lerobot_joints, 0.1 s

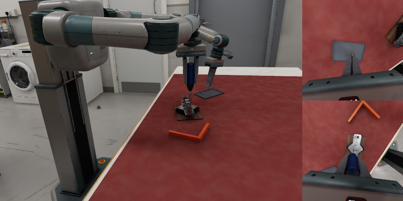R joints 85 8 -87 95 -95 92 -20, 552 69 162, 0 0 -100, -96 -29 0, 34. L joints 83 44 -99 81 -82 81 5, 625 323 52, -21 -9 -97, -47 -86 18, 3. Torso joints 690. Base. Camera 672 -957 488, -28 88 -38, 96 27 -6
{"right_j1.pos": 85.4, "right_j2.pos": 7.9, "right_j3.pos": -87.5, "right_j4.pos": 95.1, "right_j5.pos": -94.6, "right_j6.pos": 92.2, "right_j7.pos": -20.0, "right_grip.pos": 27, "left_j1.pos": 82.5, "left_j2.pos": 44.3, "left_j3.pos": -99.4, "left_j4.pos": 80.5, "left_j5.pos": -81.7, "left_j6.pos": 81.1, "left_j7.pos": 5.2, "left_grip.pos": 2, "t1.pos": 690.2, "forward.pos": 0.0, "left.pos": 0.0, "turn_left.pos": 0.0}

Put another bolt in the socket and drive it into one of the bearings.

{"right_j1.pos": 85.1, "right_j2.pos": 7.9, "right_j3.pos": -87.8, "right_j4.pos": 95.2, "right_j5.pos": -95.1, "right_j6.pos": 92.0, "right_j7.pos": -20.0, "right_grip.pos": 19, "left_j1.pos": 80.6, "left_j2.pos": 46.2, "left_j3.pos": -94.8, "left_j4.pos": 82.4, "left_j5.pos": -75.9, "left_j6.pos": 79.3, "left_j7.pos": -9.3, "left_grip.pos": 0, "t1.pos": 689.8, "forward.pos": 0.0, "left.pos": 0.0, "turn_left.pos": 0.0}
